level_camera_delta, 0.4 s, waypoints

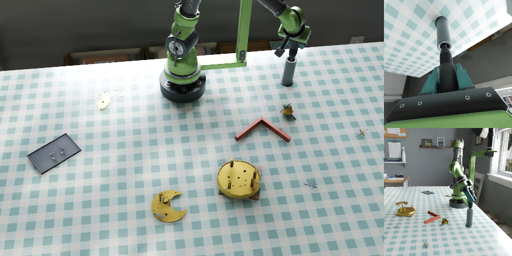R 354 1031 1265, 25 82 51, -89 0 45, 39. Camera 1974, 0 76 65, 100 0 0

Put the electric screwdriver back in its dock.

R500502499500500500461
